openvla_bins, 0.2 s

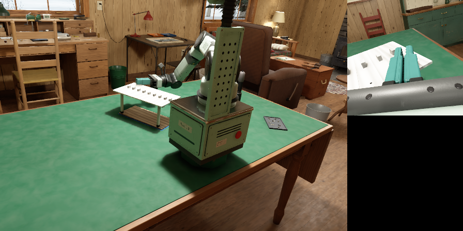R -193 -187 1485, -90 7 -44, -43 -42 80, 6. Camera 1392, 8 -90 -42

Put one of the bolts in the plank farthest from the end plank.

128 129 128 128 128 128 0
